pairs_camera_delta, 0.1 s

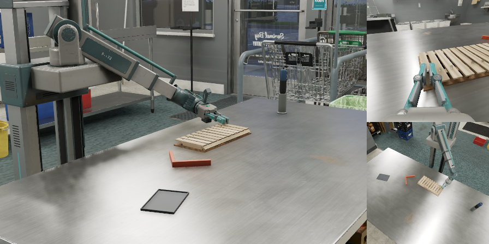R 173 -7 2179, 62 35 -70, -78 17 -60, 6. Base. Camera 578, -1 -97 -25

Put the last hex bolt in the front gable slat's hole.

position x=+0 y=+2 z=+0 grip=-1
